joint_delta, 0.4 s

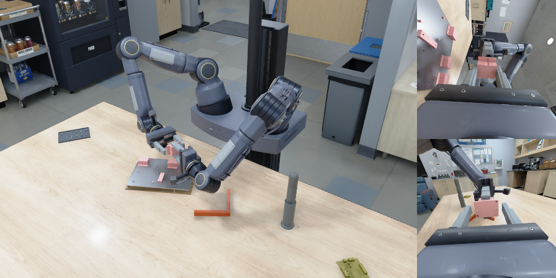R joints 28 56 11 115 84 63 4, 452 -51 181, 34 94 1, 94 -34 0, 70. L joints 11 69 12 81 51 80 129, 459 -32 181, -34 -94 1, 1 1 100, 40. Torso joints 534. Base. Camera 1331 799 1007, -66 -51 -54, -60 80 -2

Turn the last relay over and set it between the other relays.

R508490494505488506505500 L503496498500495502493490 B500500500
